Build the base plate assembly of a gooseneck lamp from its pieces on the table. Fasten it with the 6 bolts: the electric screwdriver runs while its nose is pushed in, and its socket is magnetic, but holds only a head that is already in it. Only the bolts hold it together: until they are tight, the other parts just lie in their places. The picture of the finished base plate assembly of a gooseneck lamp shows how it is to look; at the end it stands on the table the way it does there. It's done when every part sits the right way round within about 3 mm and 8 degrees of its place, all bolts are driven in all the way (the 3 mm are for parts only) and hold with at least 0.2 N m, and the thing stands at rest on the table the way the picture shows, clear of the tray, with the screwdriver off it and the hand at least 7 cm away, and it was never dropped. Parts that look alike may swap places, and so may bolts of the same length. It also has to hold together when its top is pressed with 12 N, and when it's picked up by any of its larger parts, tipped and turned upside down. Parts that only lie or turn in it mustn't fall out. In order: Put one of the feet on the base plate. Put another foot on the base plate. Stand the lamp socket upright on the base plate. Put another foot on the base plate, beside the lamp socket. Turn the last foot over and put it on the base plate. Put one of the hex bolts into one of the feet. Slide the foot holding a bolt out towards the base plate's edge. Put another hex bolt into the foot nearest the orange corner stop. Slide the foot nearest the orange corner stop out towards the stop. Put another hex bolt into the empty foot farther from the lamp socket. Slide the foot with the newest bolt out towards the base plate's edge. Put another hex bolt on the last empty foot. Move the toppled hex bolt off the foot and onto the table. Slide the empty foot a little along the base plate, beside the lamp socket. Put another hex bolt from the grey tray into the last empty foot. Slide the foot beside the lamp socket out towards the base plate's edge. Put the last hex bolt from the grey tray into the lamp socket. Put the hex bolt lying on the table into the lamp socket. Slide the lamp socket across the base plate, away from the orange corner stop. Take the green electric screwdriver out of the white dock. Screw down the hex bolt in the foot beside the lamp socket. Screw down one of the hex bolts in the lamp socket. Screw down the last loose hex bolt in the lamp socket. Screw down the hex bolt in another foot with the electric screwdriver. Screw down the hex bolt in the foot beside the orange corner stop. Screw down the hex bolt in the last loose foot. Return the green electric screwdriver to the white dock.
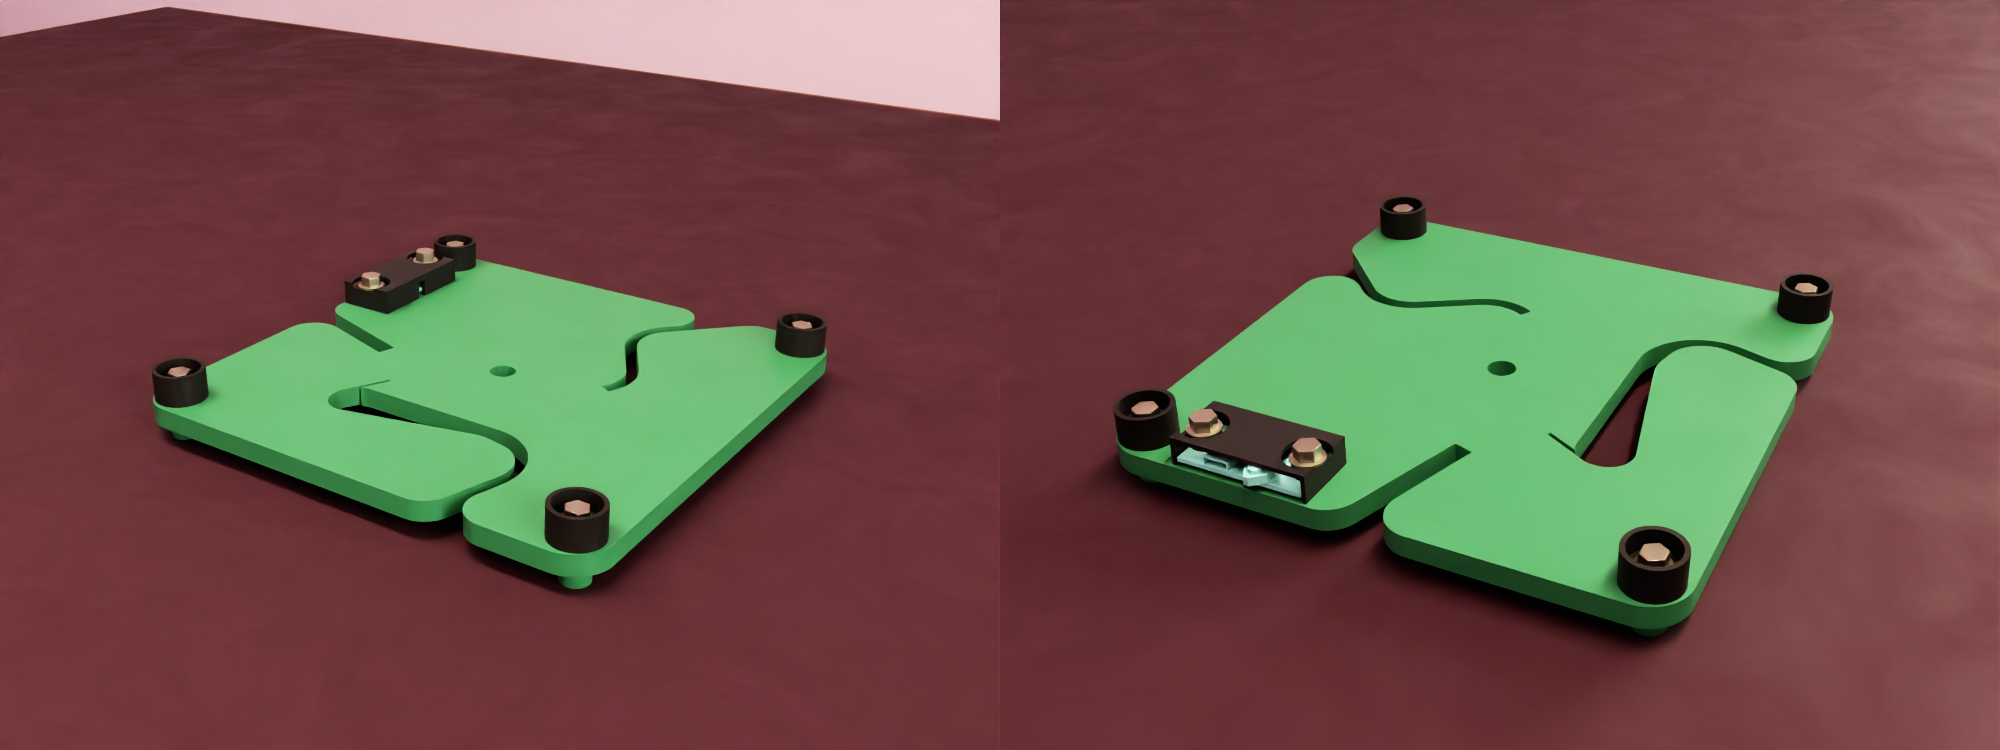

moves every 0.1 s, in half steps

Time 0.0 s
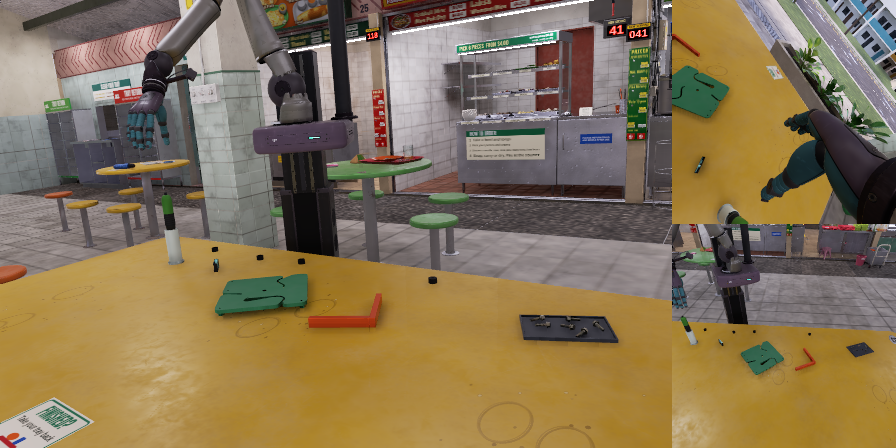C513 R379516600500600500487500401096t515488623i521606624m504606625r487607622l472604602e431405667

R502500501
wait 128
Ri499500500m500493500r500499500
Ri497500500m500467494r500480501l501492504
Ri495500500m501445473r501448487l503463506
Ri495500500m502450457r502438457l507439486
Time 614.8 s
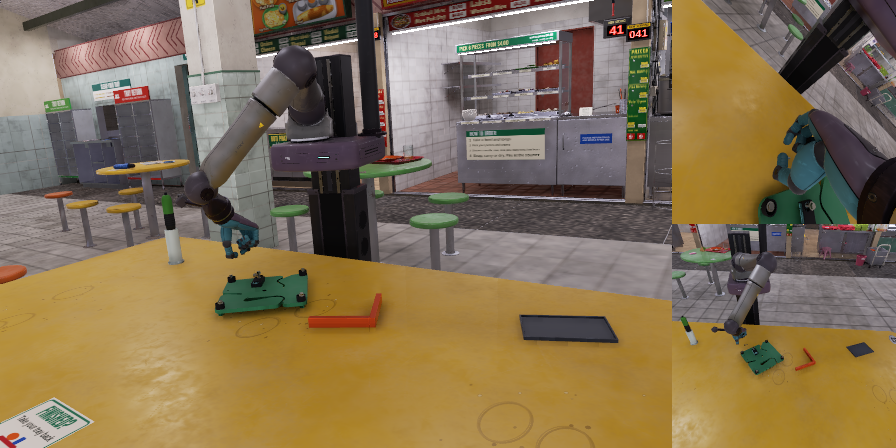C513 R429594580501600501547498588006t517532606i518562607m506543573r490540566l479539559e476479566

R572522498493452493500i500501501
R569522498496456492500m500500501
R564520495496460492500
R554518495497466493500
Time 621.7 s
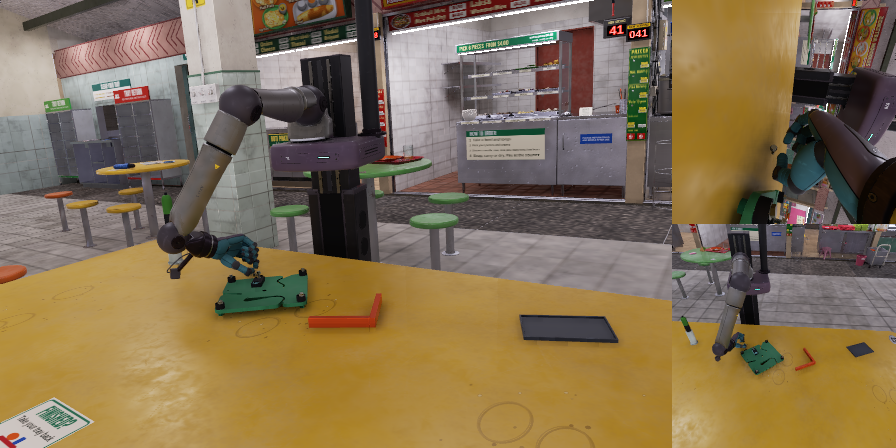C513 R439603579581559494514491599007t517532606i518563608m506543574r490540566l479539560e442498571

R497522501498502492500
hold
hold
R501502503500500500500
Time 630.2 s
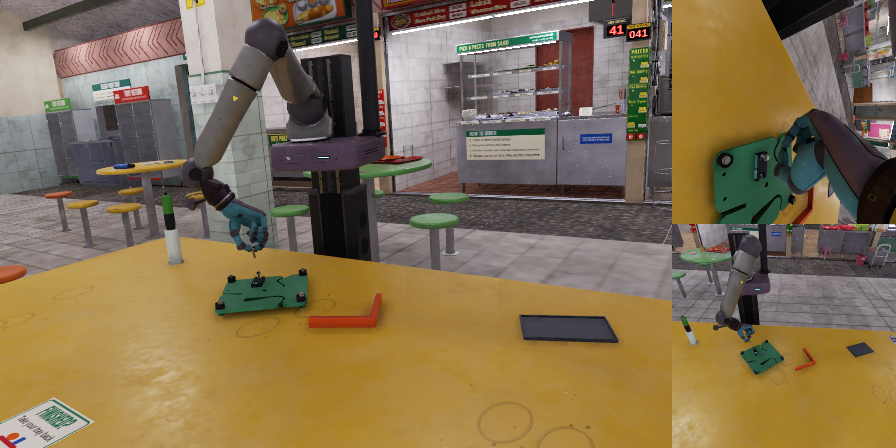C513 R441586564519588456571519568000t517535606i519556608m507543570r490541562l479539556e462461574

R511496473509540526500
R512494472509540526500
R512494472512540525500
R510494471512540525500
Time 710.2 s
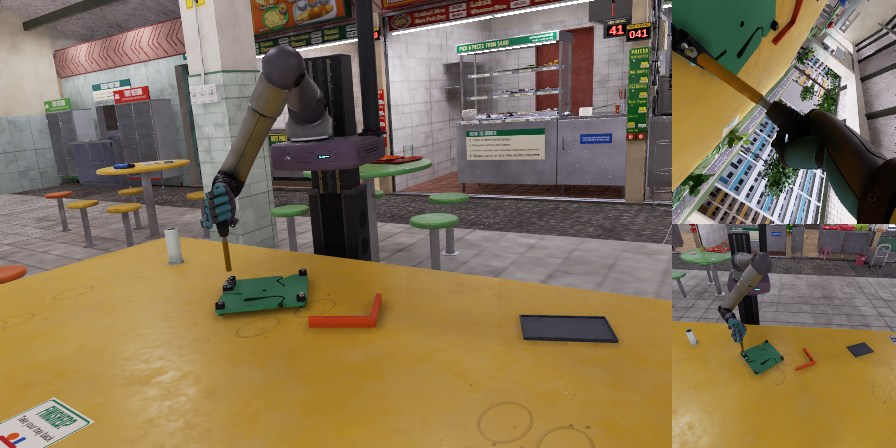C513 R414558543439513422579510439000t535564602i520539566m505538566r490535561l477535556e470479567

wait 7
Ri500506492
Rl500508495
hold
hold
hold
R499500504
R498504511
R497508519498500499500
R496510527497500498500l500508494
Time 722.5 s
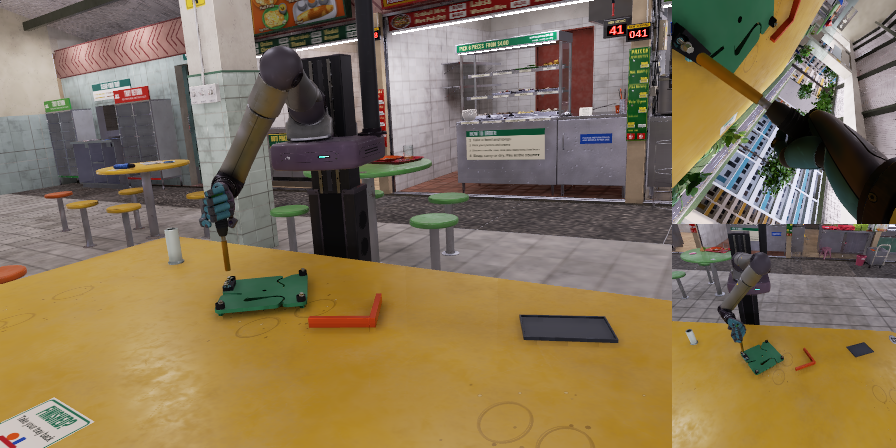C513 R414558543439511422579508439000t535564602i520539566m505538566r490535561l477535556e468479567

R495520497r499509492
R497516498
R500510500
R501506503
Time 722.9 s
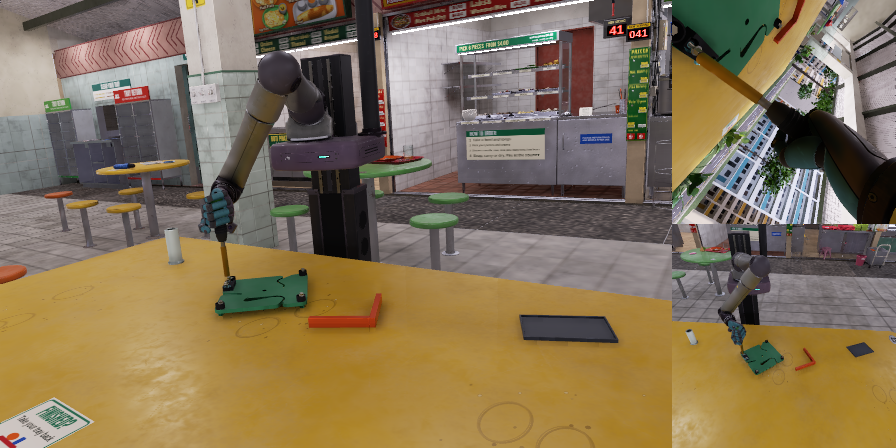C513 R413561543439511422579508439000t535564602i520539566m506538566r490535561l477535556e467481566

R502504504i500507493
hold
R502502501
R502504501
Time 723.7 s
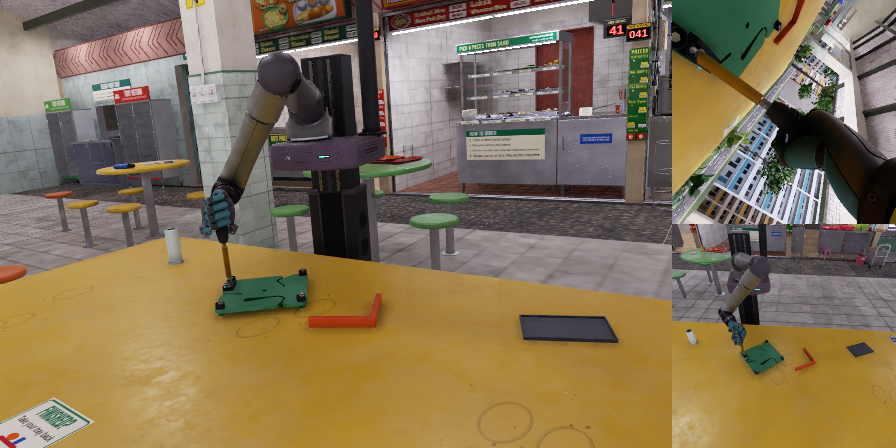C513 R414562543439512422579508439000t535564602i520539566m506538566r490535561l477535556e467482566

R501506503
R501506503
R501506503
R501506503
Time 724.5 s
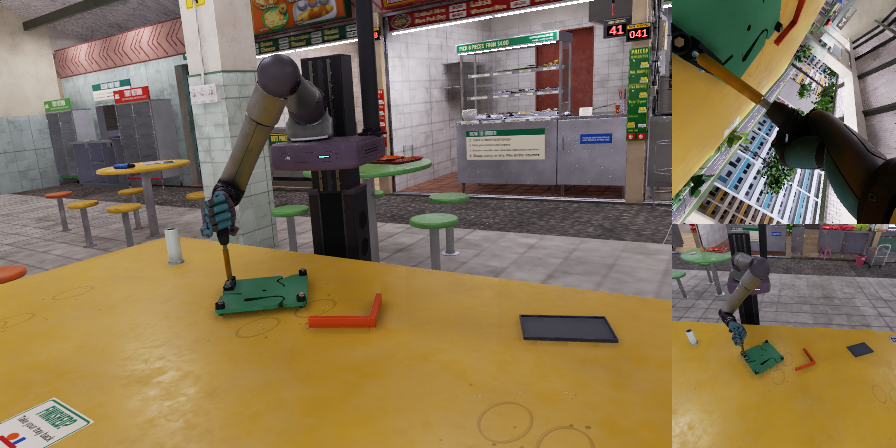C513 R414563543439512422579507439000t535564602i520539566m505538566r491535561l477535556e467483566

R499504502
hold
R501504503i501506492
hold
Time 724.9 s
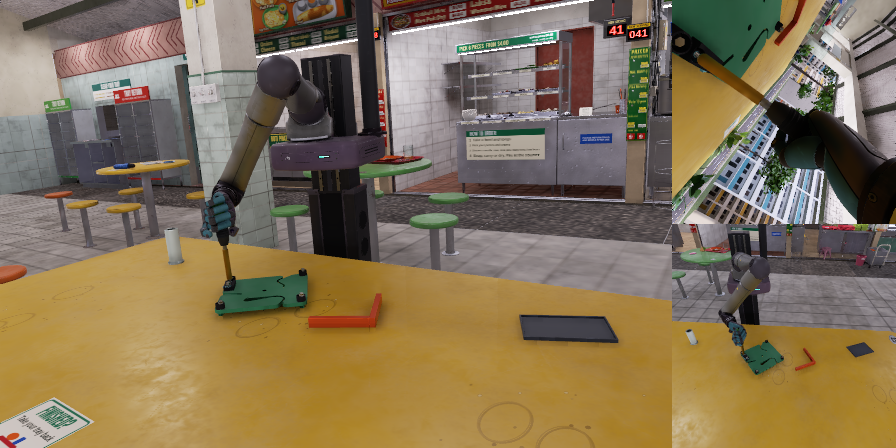C513 R414563543439512422579507439000t535564602i520539566m505538566r491535561l477535556e467483566

R499504504
hold
Rl500507494
hold
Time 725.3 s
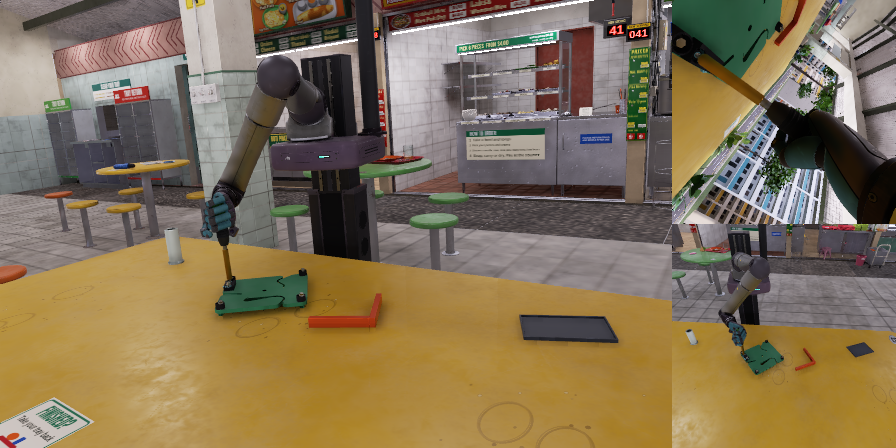C513 R414563543439512422579507439000t535564602i520539566m505538566r491535561l477535556e466483566

hold
hold
hold
hold
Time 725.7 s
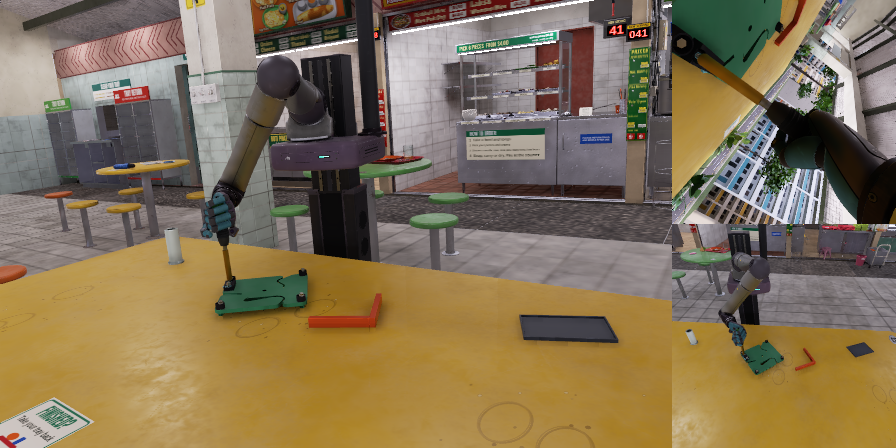C513 R414563543439512422579507439000t535564602i520539566m505538566r491535561l477535556e466484566

Rm500508494
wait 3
Ri500506493
R499502502
Rl501508494
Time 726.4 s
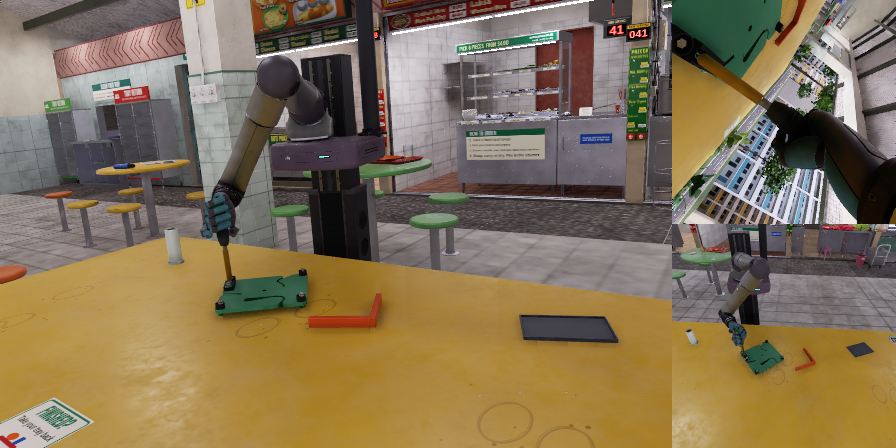C513 R414564543439512422579507439000t535564602i520539566m505539566r491535561l477535556e466484566

hold
Rm500507493
hold
hold
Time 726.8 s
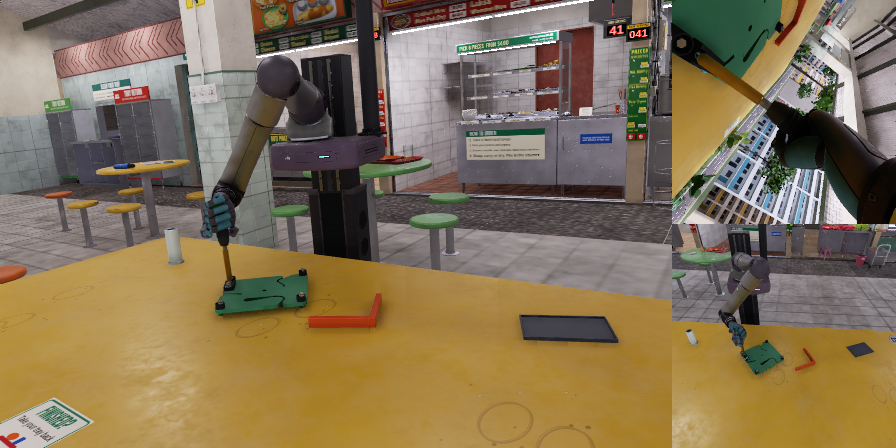C513 R414564543439512422579507439000t535564602i520539566m506538566r491535561l477535556e466484566

Rl501508495
hold
Rr498509492
hold
hold
hold
hold
hold
hold
Rr499509492l500508494
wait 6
Rr499509492
hold
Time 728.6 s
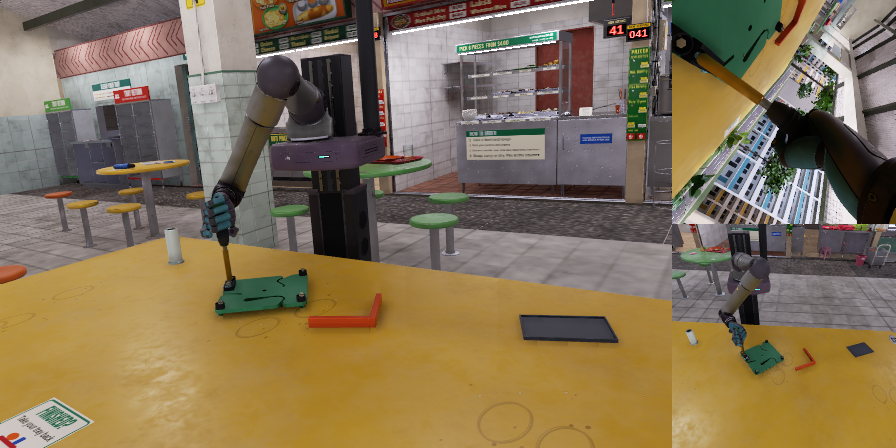C513 R414564543439512422579507439000t535564602i520539566m506538566r490535561l477535556e466484566

hold
hold
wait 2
Ri501506493
hold
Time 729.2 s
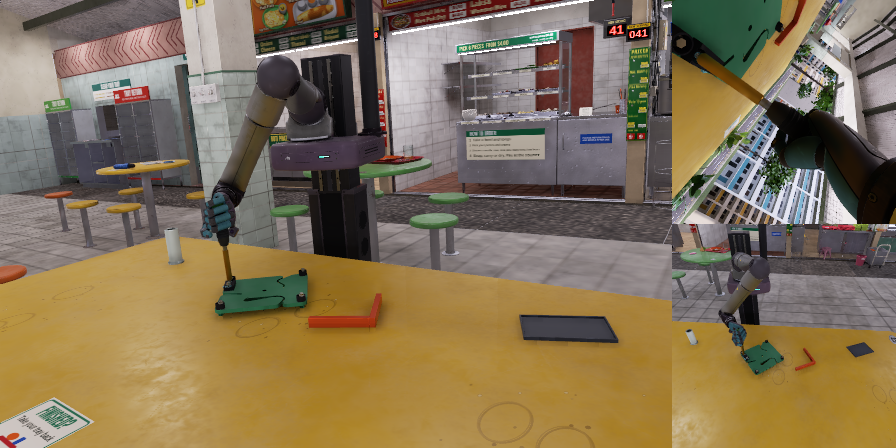C513 R414564543439512422579507439000t535564602i520539566m506538566r490535561l477535556e466484566

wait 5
Rm499507493
Rl500508495
Rr500508491
hold
hold
hold
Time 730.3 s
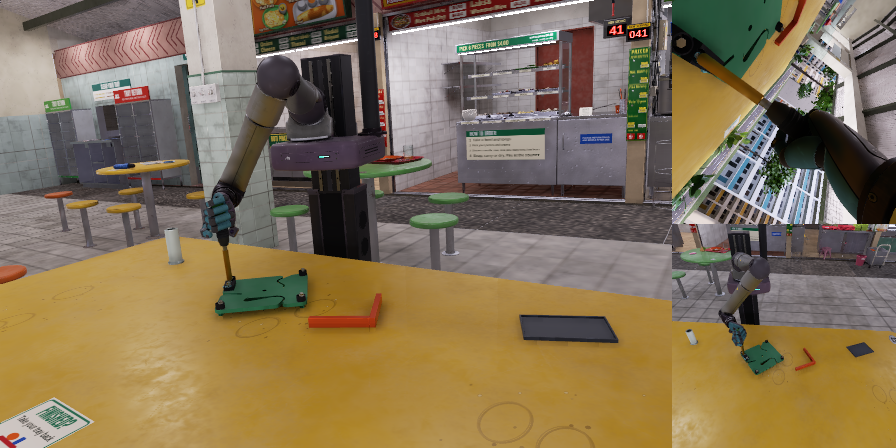C513 R414564543439512422579507439000t535564602i520539566m505538566r491535561l477535556e466484566

hold
Rr499509492
hold
hold
hold
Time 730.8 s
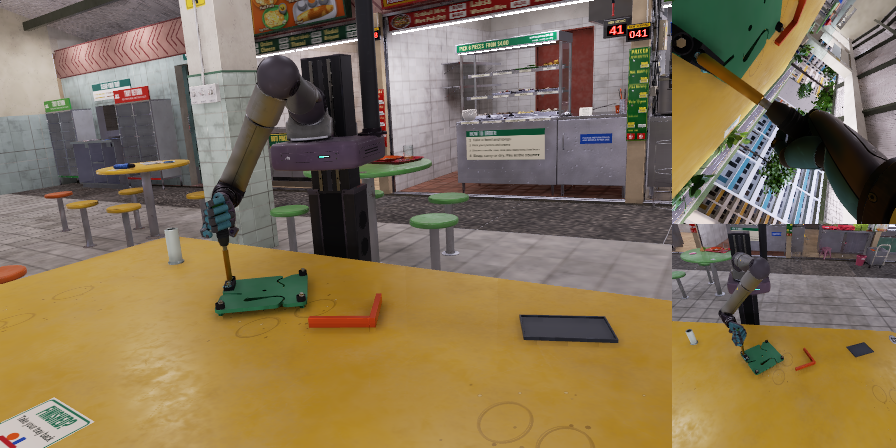C513 R414564543439512422579507439000t535564602i520539566m505538566r490535561l477535556e466484566

hold
Rm500508493r498508492
hold
Rl500507494
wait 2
Rl501506495
hold
Ri500506493
Rr499509492
hold
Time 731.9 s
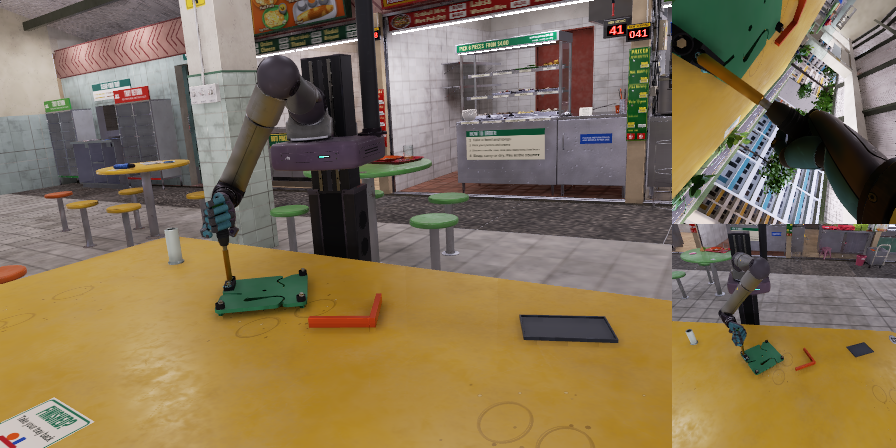C513 R414564543439512422579507439000t535564602i520539566m505538566r490535561l477535556e466484566

Rl502507495
hold
hold
hold
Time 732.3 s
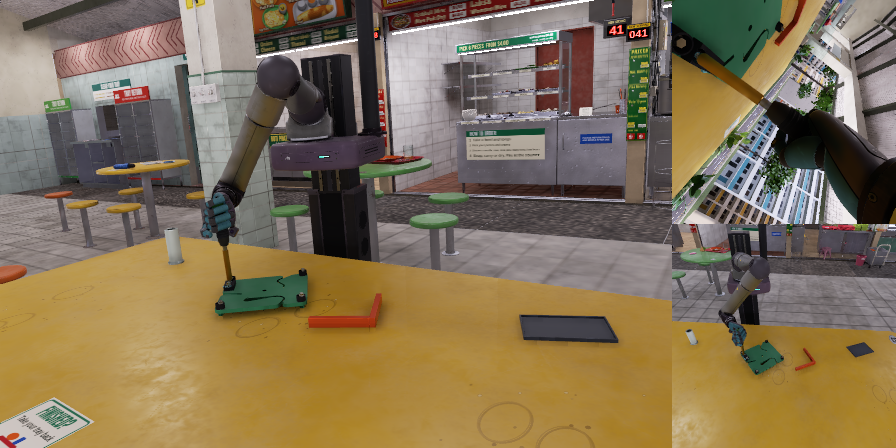C513 R414564543439512422579507439000t535564602i520539566m505538566r490535561l477535556e466484566

hold
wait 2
Rr500509492
hold
Rm500508494
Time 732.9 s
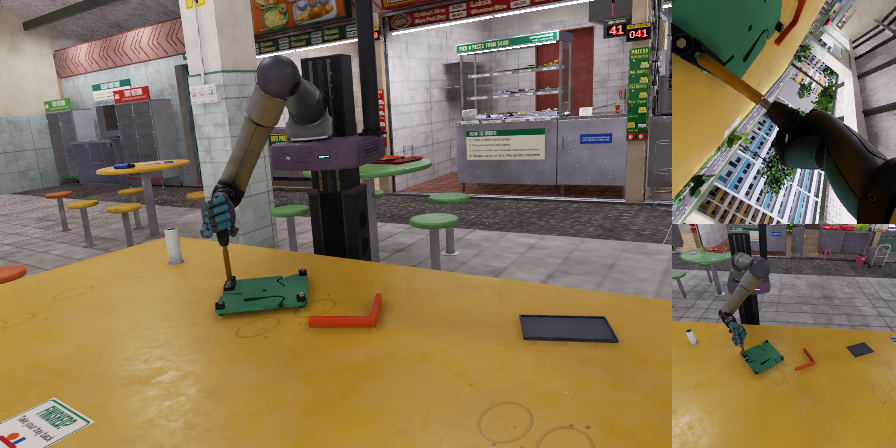C513 R414564543439512422579507439000t535564602i520539566m505539566r491536561l477535556e466484566

hold
Rl501506495
Rr499508492
Rm500507493
Rr498508491
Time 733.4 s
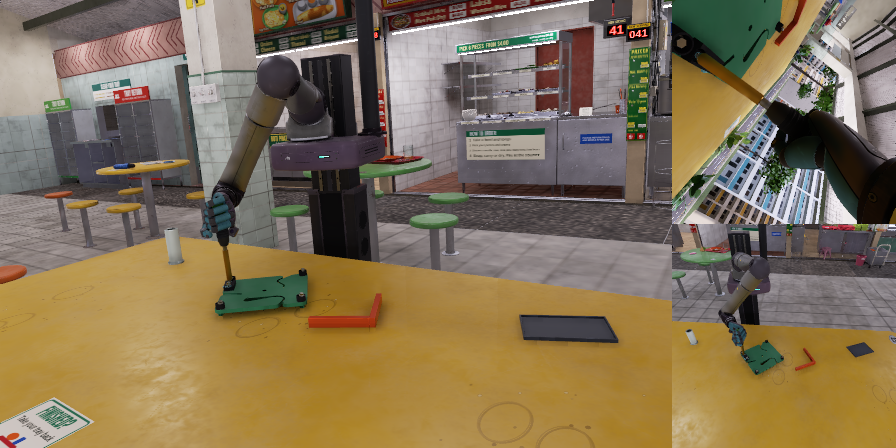C513 R414564543439512422579507439000t535564602i520539566m506539566r491536561l477535556e466484566

Ri501506492m500508492
hold
hold
hold
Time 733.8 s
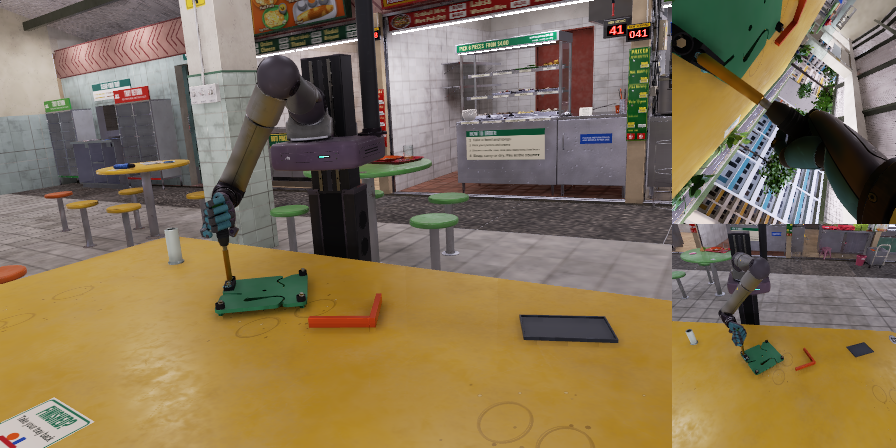C513 R414564543439512422579507439000t535564602i520539566m506538565r490535561l477535556e466484566

Rr499509492
hold
Rl500507496
Rm500509493
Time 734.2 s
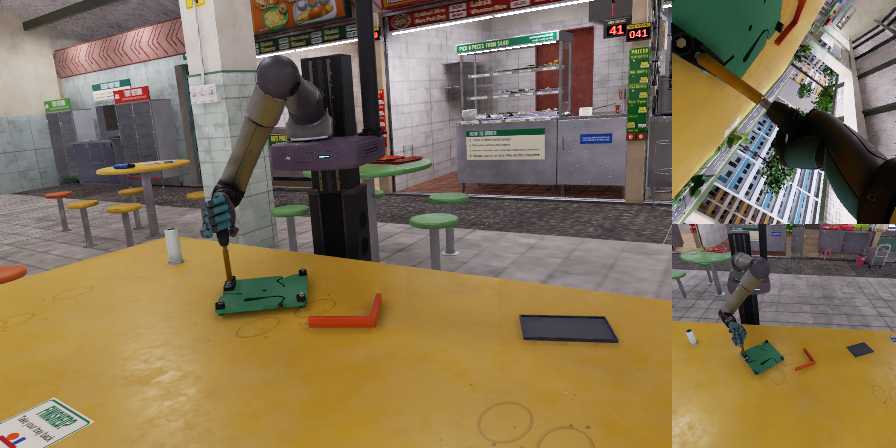C513 R414564543439512422579507439000t535564602i520539566m506538565r490535561l477535556e466484566

hold
Rm500508494
hold
hold
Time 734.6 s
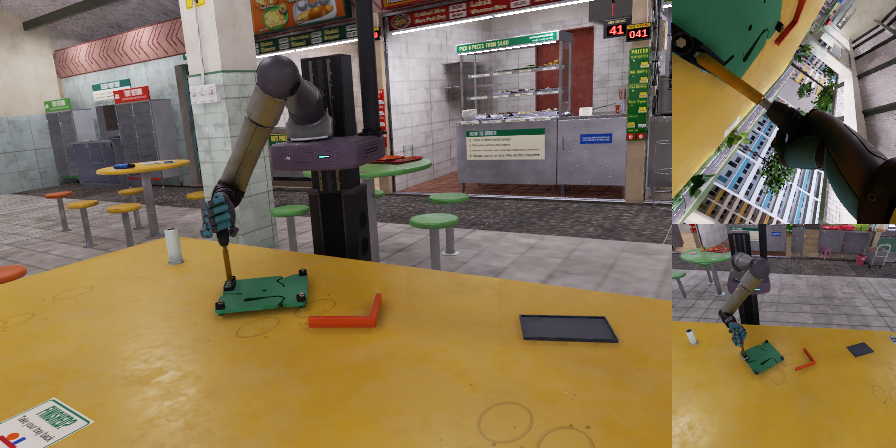C513 R414563543439512422579507439000t535564602i520539566m506539566r490535561l477535556e466484566

Rm499508493
hold
Rm499507493
Rl501506495
hold
Ri500507493
hold
hold
Rm500507493
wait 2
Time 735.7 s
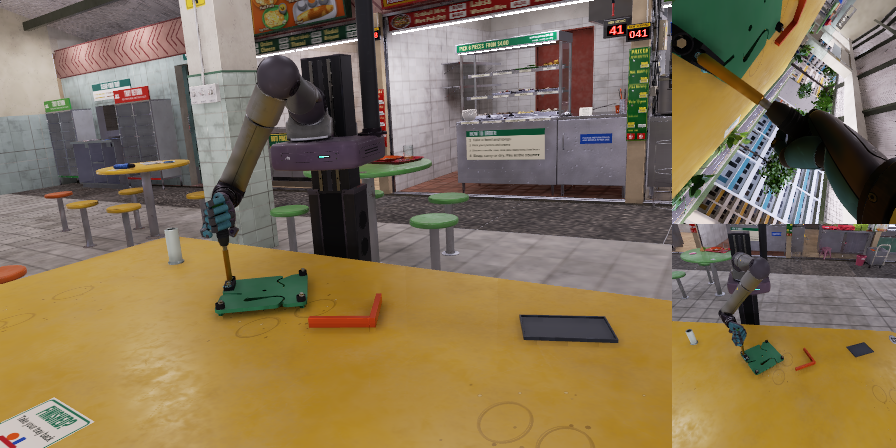C513 R414564543439512422579507439000t535564602i520539566m505538566r490535561l477535556e466484566

hold
Ri501506493
hold
Rr499509492
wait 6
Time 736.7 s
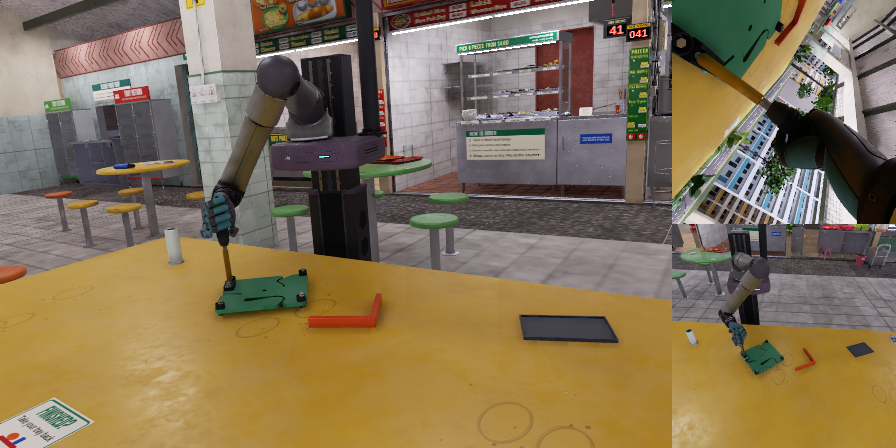C513 R414564543439512422579507439000t535564602i520539566m505538566r490535561l477535556e466484566

hold
Rl502506495
Rm500507493
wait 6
Ri501506492l501506495
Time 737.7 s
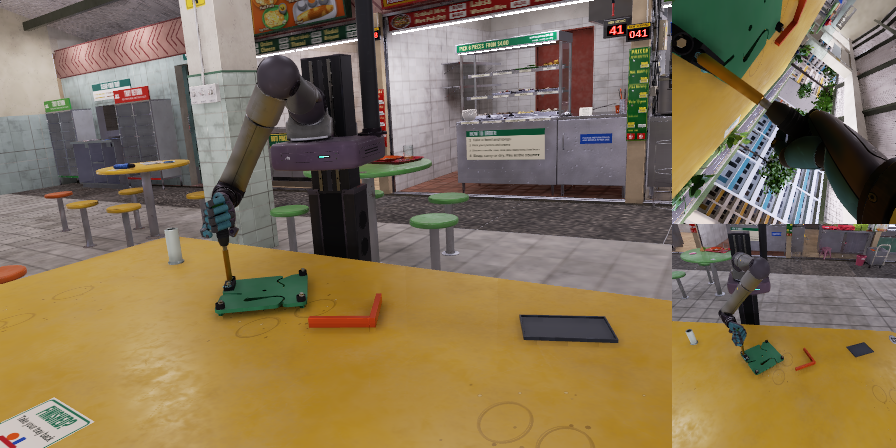C513 R414564543439512422579507439000t535564602i520539566m506538566r490535561l477535556e466484566

R501504503
R501506503
hold
R498504503
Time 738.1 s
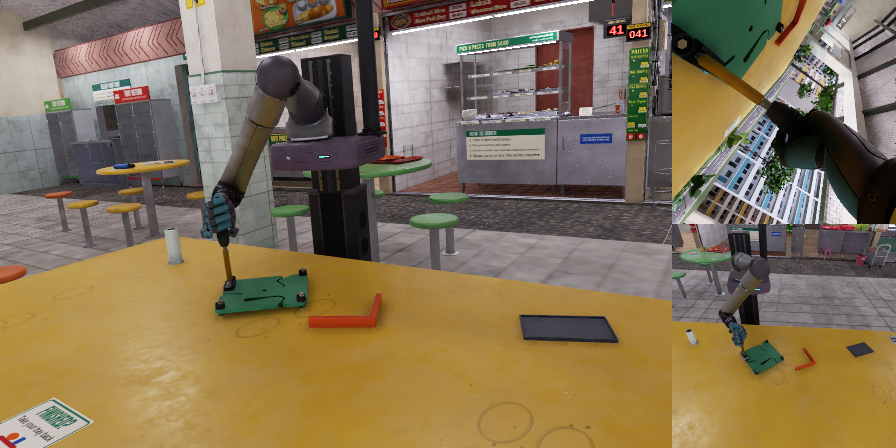C513 R414564543439512422579507439000t535564602i520539566m506538566r490535561l477535556e466484566

R498504503
hold
R498506503
hold
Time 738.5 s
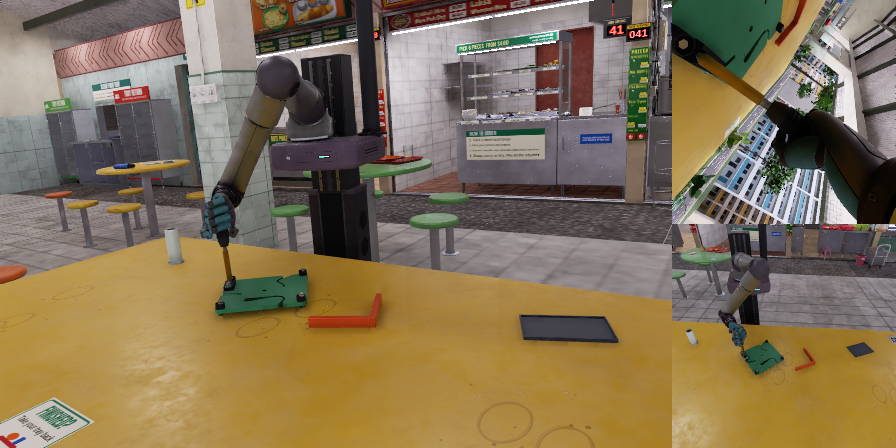C513 R413564543439512422579507439000t535564602i520539566m506538566r490535561l477535556e466484566

hold
Ri500506493m500508494
R499506504
Rl501507496
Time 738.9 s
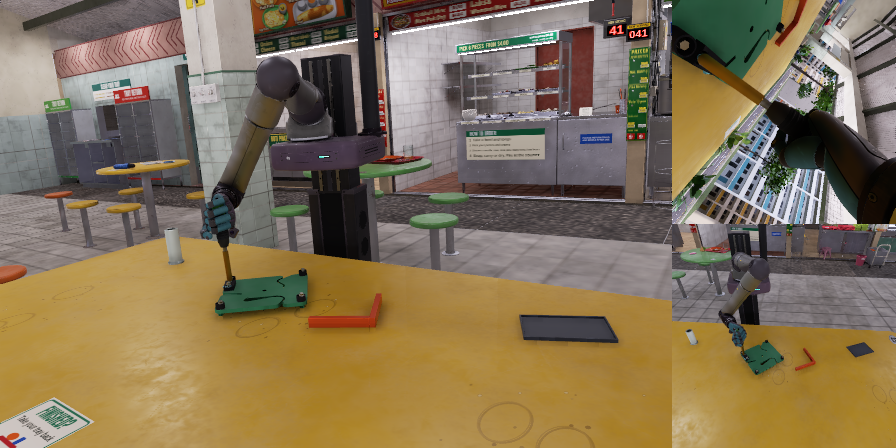C513 R413564543439512422579507439000t535564602i520539566m506539566r490535561l477535556e466484566

hold
hold
Rm500507493
R499506504
